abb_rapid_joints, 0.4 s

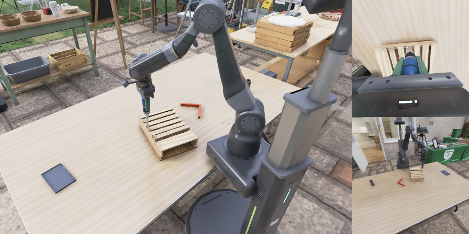R joints -50 34 88 1 58 -40, 417 326 980, 0 1 -100, 100 -1 0, 32. Torso joints 473. Base. Camera -498 633 1645, 71 -36 -61, -46 -89 0
MoveAbsJ [-49.8,34.0,88.0,0.7,57.8,-40.2], vmax, fine, tool0;
g_MoveTo 31.8;
Set_torso [472.8];
Set_base [0.0,0.0,0.0];

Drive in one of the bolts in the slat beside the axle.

MoveAbsJ [-49.8,34.3,88.2,0.6,57.2,-39.7], vmax, fine, tool0;
g_MoveTo 0.0;
